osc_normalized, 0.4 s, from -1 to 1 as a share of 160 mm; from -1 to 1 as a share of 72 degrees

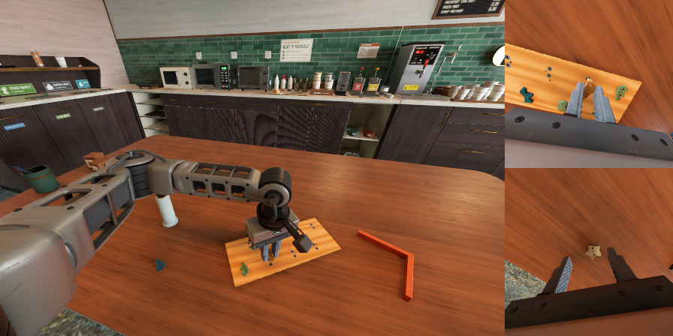R 376 -371 37, 1 -1 -100, 91 -42 1, 60. L 386 118 47, 0 0 -100, -74 67 0, 18. Base. Head 26 30. Camera 121 39 458, 78 37 -51, 43 -90 0

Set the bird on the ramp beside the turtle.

[0.000, 0.000, 0.000, 0.000, 0.000, 0.000, -0.08, 0.004, -0.009, -0.055, -0.002, -0.002, 0.002, 1.00, 0.000, 0.000, 0.000, 0.000, 0.000]
